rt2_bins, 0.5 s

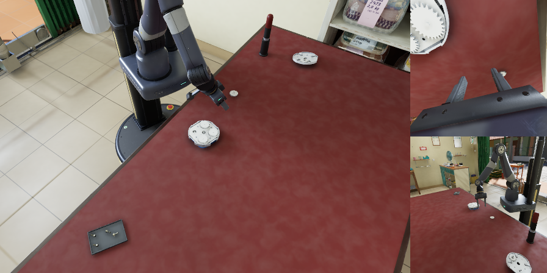R 425 130 73, 0 48 -88, -100 3 2, 58. Base. Camera 1134 -415 966, -52 34 -78, 55 84 0

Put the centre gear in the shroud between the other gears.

0 85 197 121 188 124 133 120 128 128 128
